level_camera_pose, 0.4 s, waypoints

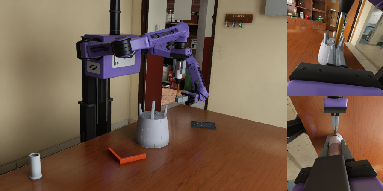R 199 264 1533, 0 100 -1, 80 -1 -60, 35. L 207 425 1539, -75 0 -66, -66 0 75, 3. Base. Camera 619, 1 26 97, 100 -4 0
R550566633500600499580499440035 L552606635425500434434500575003 B500500500

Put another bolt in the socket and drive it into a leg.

R550567633501600500580499441026 L552606635425499434434500575005
